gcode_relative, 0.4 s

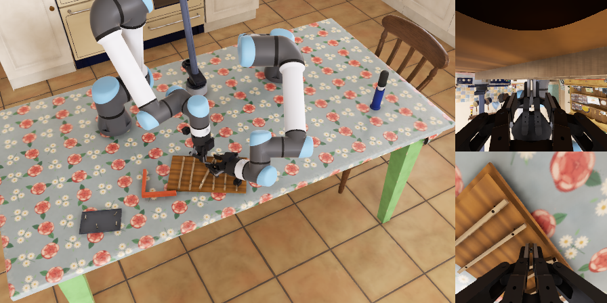R 445 -155 802, 0 0 -100, -42 91 0, 4. L 499 -129 817, -84 -39 -37, 42 -91 0, 47. Camera 1603 -565 2151, -62 28 -73, 42 91 -1

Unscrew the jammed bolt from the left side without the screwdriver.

T1 G91 G1 X0.0 Y0.0 Z0.0 A0.0 B0.0 C0.0 S0.4
T2 G91 G1 X-13.6 Y-7.1 Z-14.5
